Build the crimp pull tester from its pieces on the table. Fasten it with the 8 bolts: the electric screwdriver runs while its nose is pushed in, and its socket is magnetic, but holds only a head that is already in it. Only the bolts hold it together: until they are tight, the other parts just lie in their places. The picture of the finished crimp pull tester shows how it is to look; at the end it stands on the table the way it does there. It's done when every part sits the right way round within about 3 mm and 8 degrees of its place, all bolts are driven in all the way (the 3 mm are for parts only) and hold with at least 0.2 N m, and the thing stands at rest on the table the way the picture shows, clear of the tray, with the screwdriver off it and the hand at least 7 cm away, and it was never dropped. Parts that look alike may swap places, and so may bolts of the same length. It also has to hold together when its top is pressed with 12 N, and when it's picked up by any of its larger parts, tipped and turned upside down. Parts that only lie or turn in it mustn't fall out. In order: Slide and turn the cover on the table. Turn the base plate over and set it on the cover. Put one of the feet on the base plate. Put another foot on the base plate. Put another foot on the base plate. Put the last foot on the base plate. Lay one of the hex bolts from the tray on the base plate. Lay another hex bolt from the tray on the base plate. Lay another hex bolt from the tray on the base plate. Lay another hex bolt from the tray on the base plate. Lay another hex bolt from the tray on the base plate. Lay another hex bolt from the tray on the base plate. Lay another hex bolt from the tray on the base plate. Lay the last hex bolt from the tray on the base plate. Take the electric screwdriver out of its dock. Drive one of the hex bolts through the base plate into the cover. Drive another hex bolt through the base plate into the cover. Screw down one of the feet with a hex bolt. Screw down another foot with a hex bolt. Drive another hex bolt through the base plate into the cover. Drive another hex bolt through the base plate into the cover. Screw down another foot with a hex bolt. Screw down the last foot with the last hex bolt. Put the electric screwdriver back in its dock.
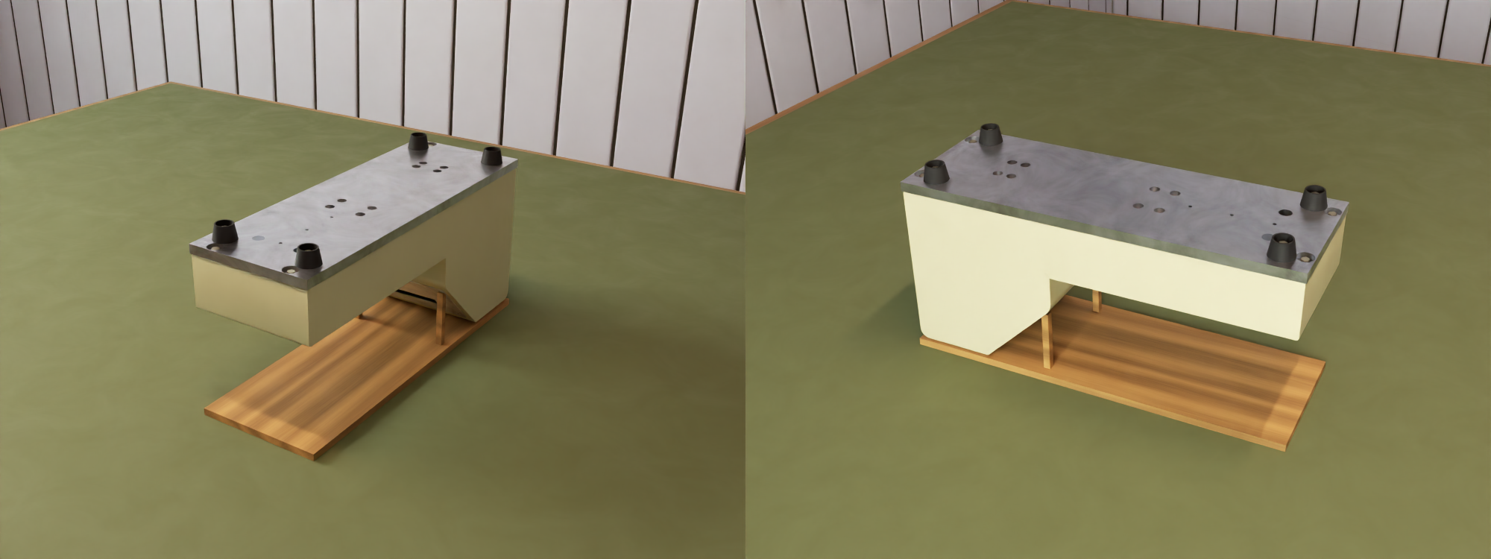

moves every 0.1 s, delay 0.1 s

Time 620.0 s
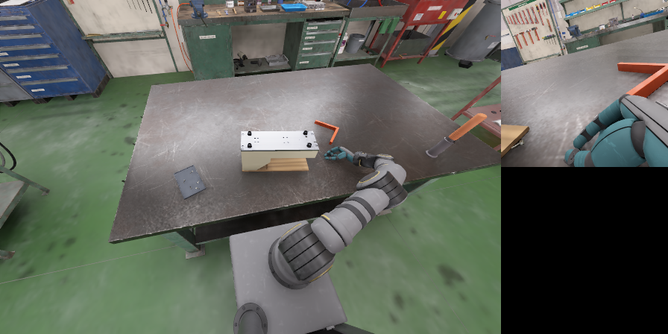C554 R593658382414550500499499600002t514528604i514550605m505536561e588601306

Rt497494501i498506501m500501501
Rm500501501
Ri499506501
Rt497497500
Rt497500500i499504501
Rt499506498i500497499m500500499
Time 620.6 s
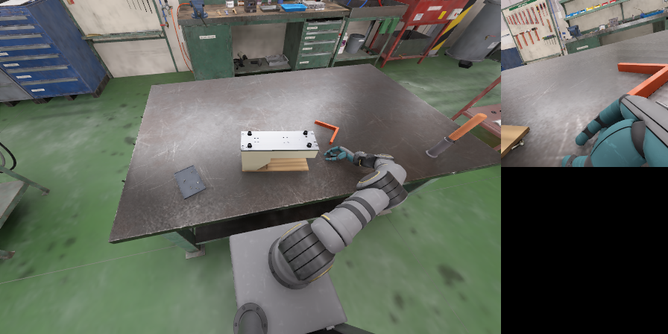C554 R593657382414550500499498600009t514524605i513554605m505537562e588601306

Rt500512497i501491497m500500497
R499501501t500517495i502485495
R499496501t500514495i502486495m500500497
R500489501t500508497i501493498m500500497
R502484501t499490503i499509503m500500503
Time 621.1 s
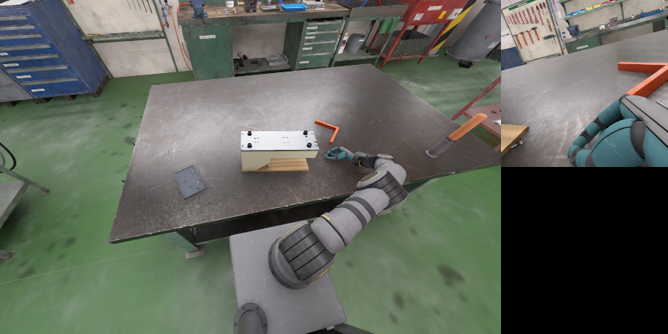C554 R593658380414550500500499600000t514536601i514544602m505537559e587601304

R506481500m500499503
R508482500
R509483500i499504501m500500502
R507488500
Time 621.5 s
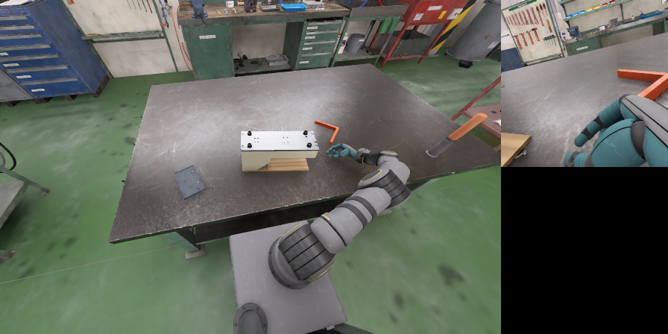C554 R594653380414551500500499600004t513527604i513552605m505536561e587600303

hold
hold
hold
hold
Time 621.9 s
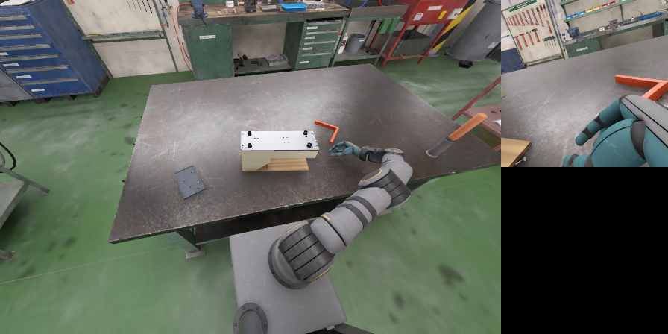C554 R596650380414551500500499600007t513525605i513553605m505536563e587600303

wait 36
R497500500
R488501500
R479503499t500499500i500501500
R472504499
R469504498t500498500i500502500
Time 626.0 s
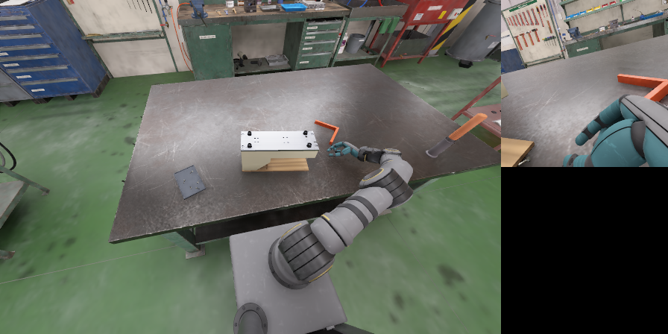C554 R593650380414550500500499600007t513525605i513553605m505537563e586597303

R467504498
R467504498
R467504499t500499500
R469504500t500499500i500501500
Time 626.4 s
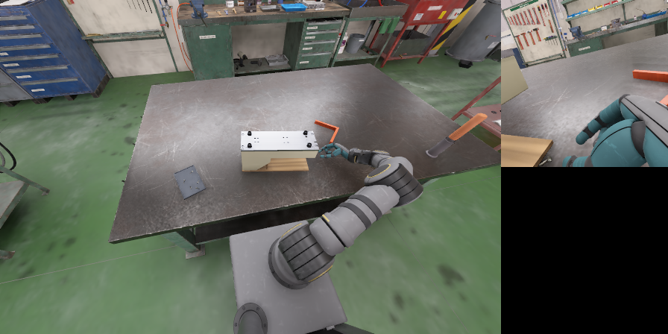C554 R583652379414551500500499600009t513524605i513555605m505537563e585590301

R471505499
R475507500
R481510500
R488511500
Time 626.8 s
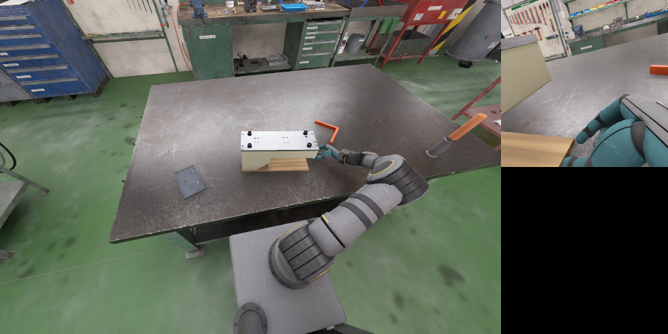C554 R573654379414550500500499600010t513523605i513556605m505537563e583585300

R494508500
hold
hold
hold
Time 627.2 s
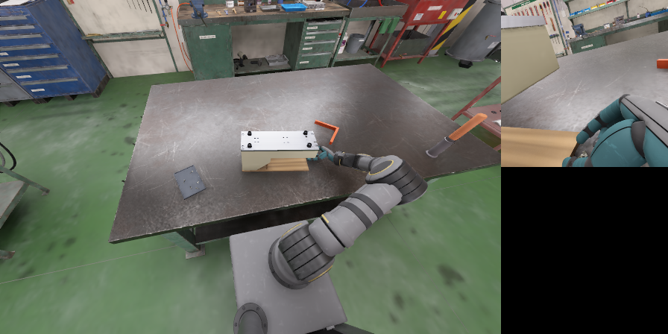C554 R570657379414550500500499600011t513523605i513556605m505537563e583586301

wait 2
R500500500
R500501500
R499502500
R499503500
R499503500
R500503500
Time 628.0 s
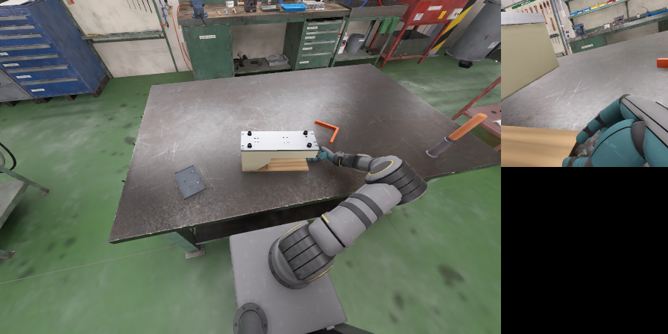C554 R570657379414551500500499600011t513523605i513556605m505537563e583586301

hold
R500503500
R500503500
R500500500
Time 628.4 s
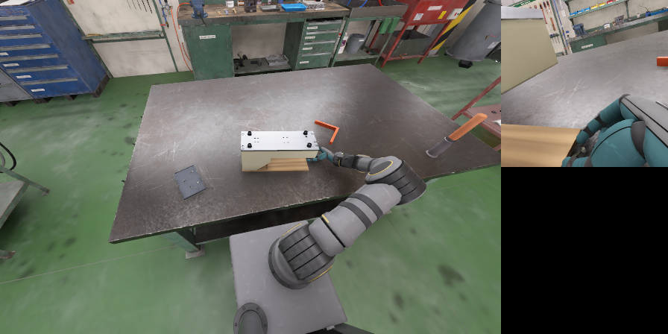C554 R570658379414550500500499600011t514523605i513556605m505537563e584587301

hold
Rt498499500
hold
hold
hold
Rt498499500
hold
R499499501
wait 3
R499500500
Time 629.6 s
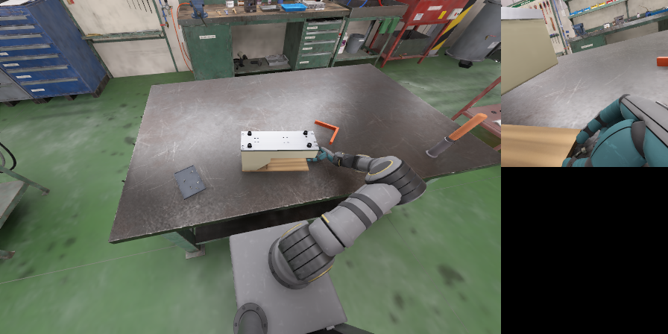C554 R570658379414551500500499600011t512522604i513556605m505537563e584587301

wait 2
Rt500503500i500498500
Rt500502500i500499500
Rt501506499i501495499m500500498
Rt500506499i500495499m500500497
hold
Rt500503499i500497499m500500497
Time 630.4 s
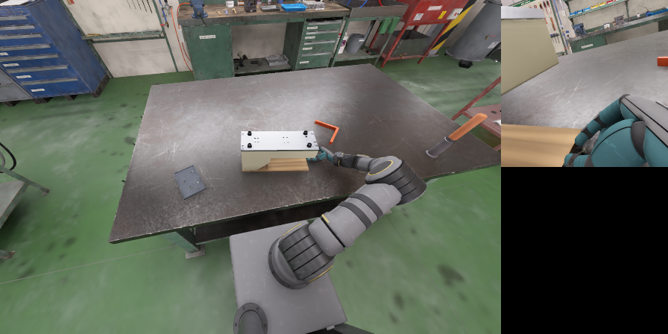C554 R570658379414551500500499600003t513528604i513551604m505537560e584587301

Rt500502499m500500497
Rt500502500i500498500
Rt500501500m500500497
hold
Rt500501500i500499500
Rt500502500i500498500
hold
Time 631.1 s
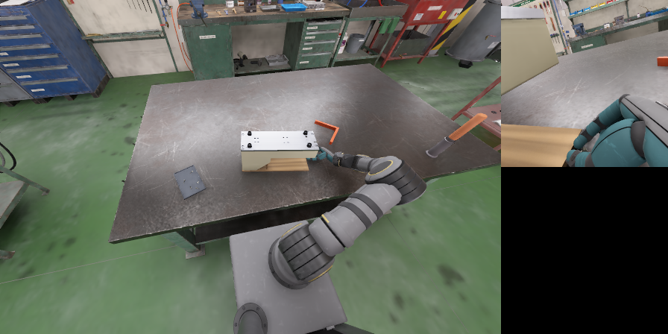C554 R570658379414551500500499600000t513531603i514548604m505537556e584587301

hold
Rt500502500i500498500
hold
hold
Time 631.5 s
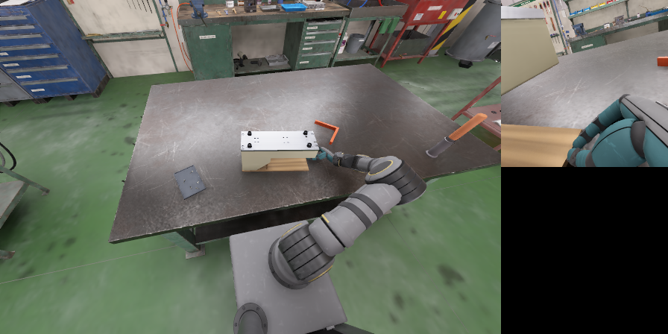C554 R570658379414551500500499600000t513533603i514546604m505537556e584587301

Rt500502499i500498499
hold
hold
hold
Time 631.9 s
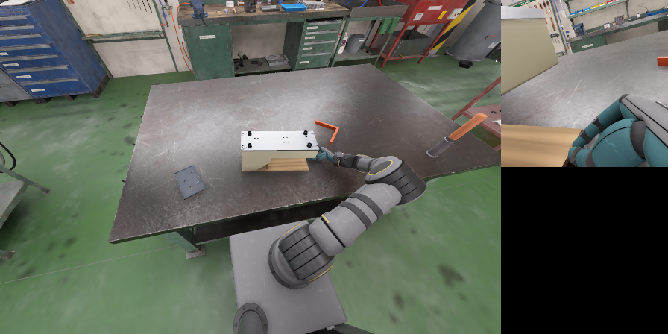C554 R570658379414551500500499600000t513534603i514545604m505537556e584587301

hold
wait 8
R501500500
hold
hold
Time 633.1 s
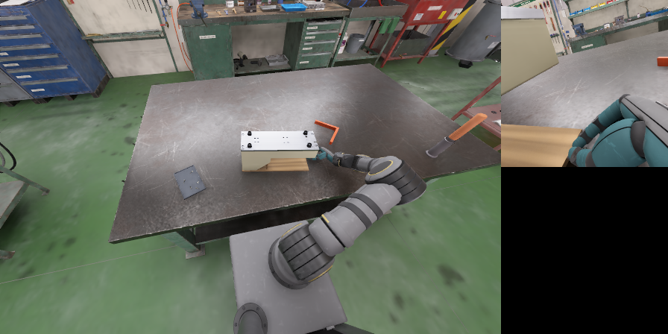C554 R570658379414551500500499600000t513534603i514545604m505537556e584587301

hold
hold
hold
hold
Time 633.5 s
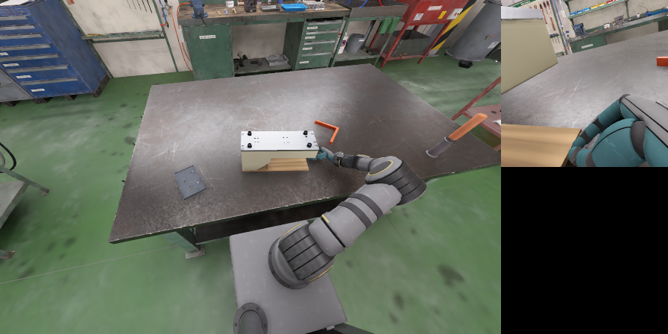C554 R570658379414551500500499600000t513534603i514545604m505537556e584587301

hold
R502500500
R503500500
R505500500
R506500500
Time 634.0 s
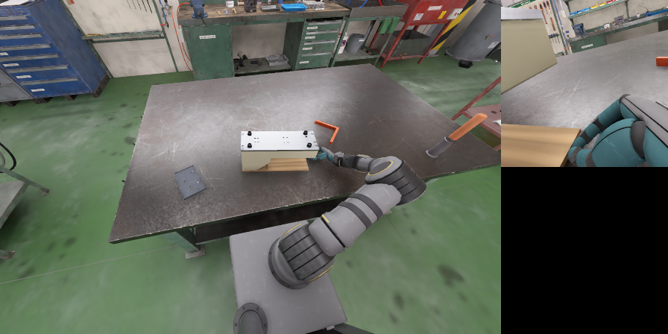C554 R571658379414550500500499600000t513534603i514545604m505537556e584587301

R507500501t500501500
R508500501
R510500501
R511500500
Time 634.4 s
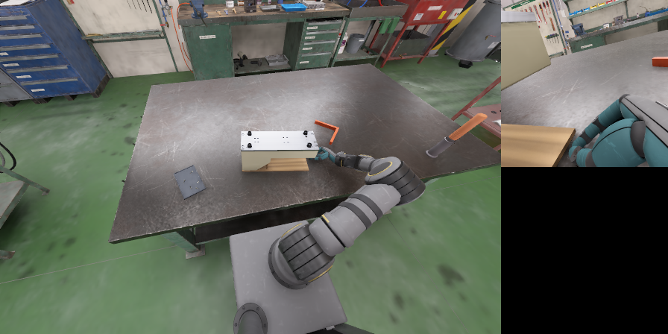C554 R573658379414551500500499600000t513535603i514544604m505537556e584588301

R512500500
R512500500
R513500501
R513500501
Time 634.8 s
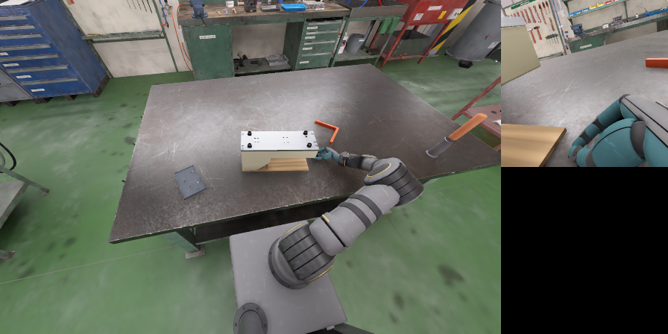C554 R577658379414550500500499600000t513535603i514544604m505537556e585590301

R513501500
R513501500
R513500500
R513500501
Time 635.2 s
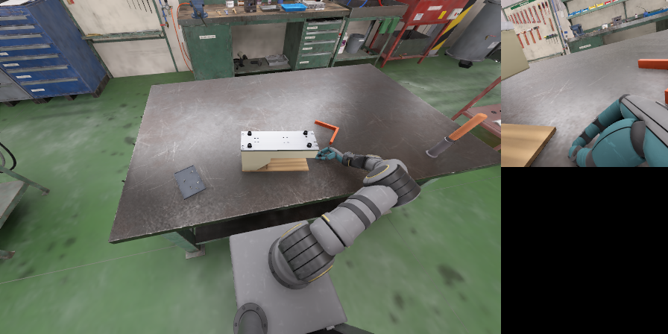C554 R581658379414551500500499600000t513535603i514544604m505537556e586592302

R513500501
R513500501
R513500500
R513500500
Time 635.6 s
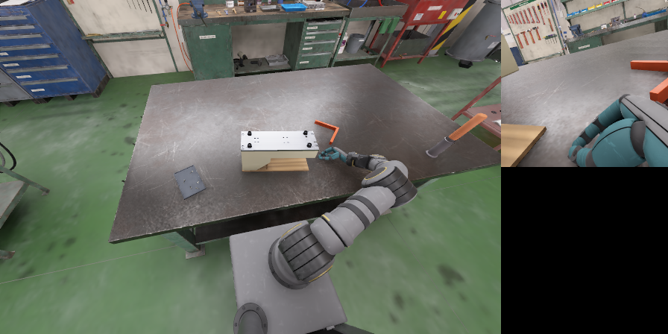C554 R585658379414550500500499600000t513535603i514544604m505537556e586595302

R513500500
R513500500
R513500501
R513500501
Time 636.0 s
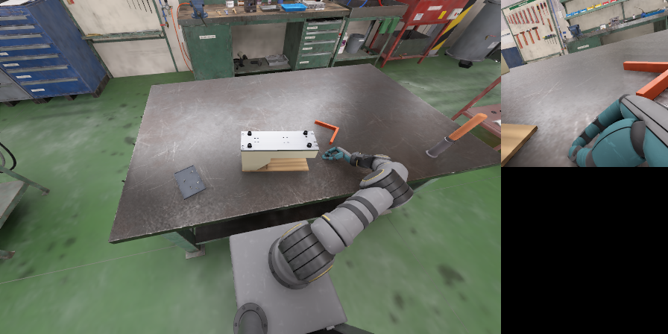C554 R590658379414550500499499600000t513535603i514544604m505537556e587599303

R509500501
hold
hold
hold
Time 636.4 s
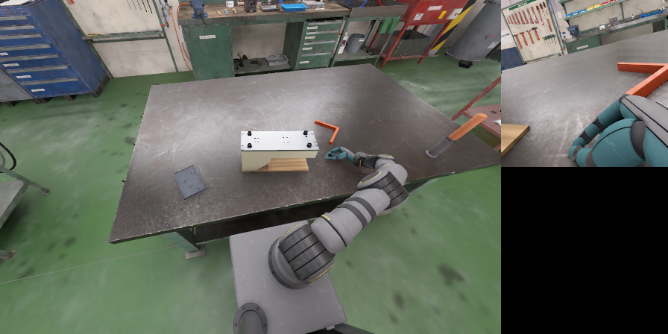C554 R593658379414550500500499600000t513535603i514544604m505537556e587602304

R500500500
hold
hold
Rt500498501i500502501m500500502
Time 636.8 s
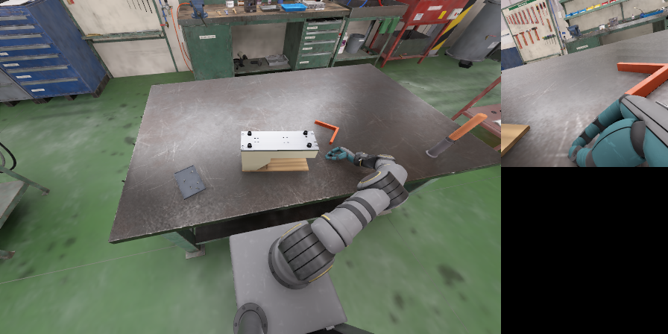C554 R593658379414550500500499600000t513535603i514544604m505537556e587602303

R500499500t499492502i499507502
Rt499491502i499509502m500500506
Rt499490501i499508501
Rt499492501i499504500m500500504
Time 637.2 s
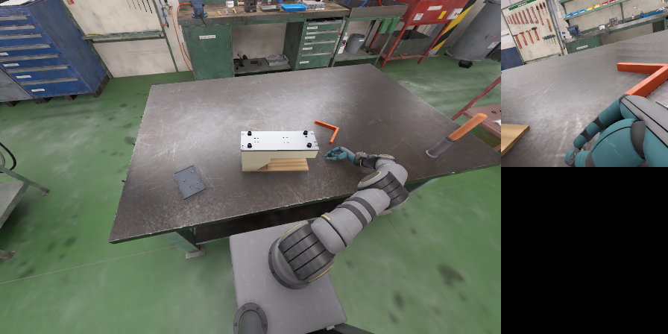C554 R593658379414551500500499600002t513529604i513551605m506536560e587602303

Rt499494500
hold
hold
hold
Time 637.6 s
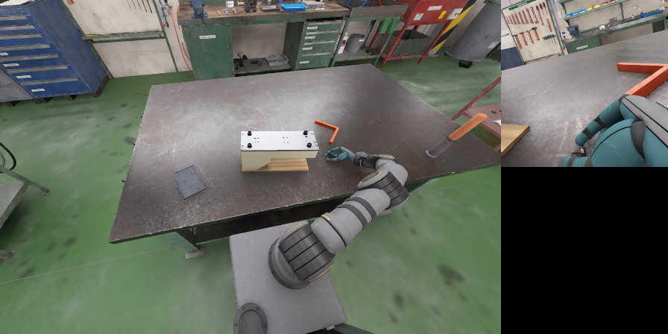C554 R593658379414550500500499600009t513523604i513553605m506537562e587602303

hold
Rt500503499i501497499
Rt500509498i501491498m500500498
Rt501515496i502487495m500500497
Rt501515496i502486495
R500495500t500495502i499508502m500500502
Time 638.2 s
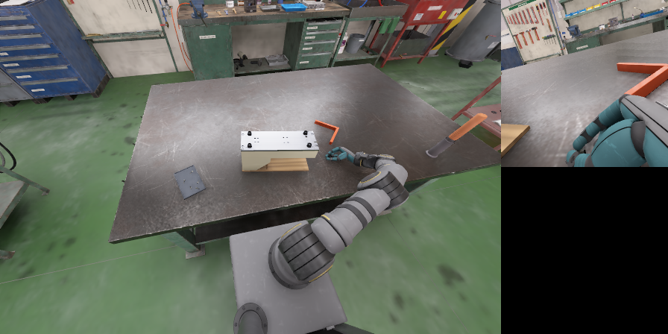C554 R593658379414550500500499600000t514535601i515542601m506537560e587602303

R500490500t499491503m500500502
R503484501
R506481501m500500501
R509481501
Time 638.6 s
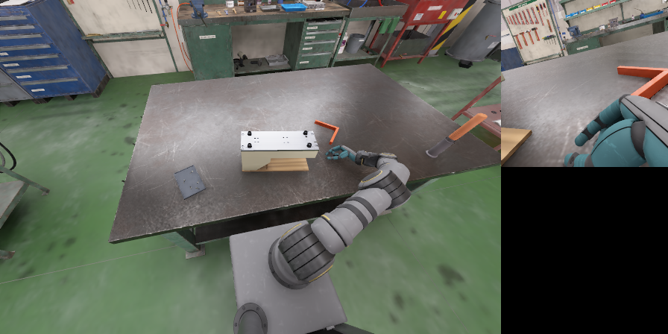C554 R594654379414551500500499600006t513526604i513553605m506537562e587600303

R510483500
R508488500
hold
hold
